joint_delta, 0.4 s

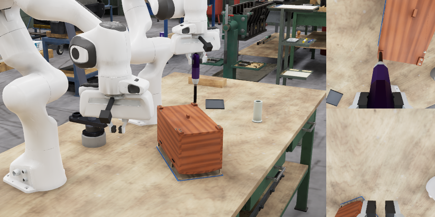R joints 4 -26 -18 149 -9 56 66, 439 -460 299, 0 0 -100, -96 -29 0, 11. L joints 28 -33 2 148 1 64 -187, 383 170 357, 3 -1 -100, -60 -80 -1, 28. Camera 1131 -1455 757, -46 83 -32, 88 48 -1

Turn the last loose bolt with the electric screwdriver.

L500499499499502505505490
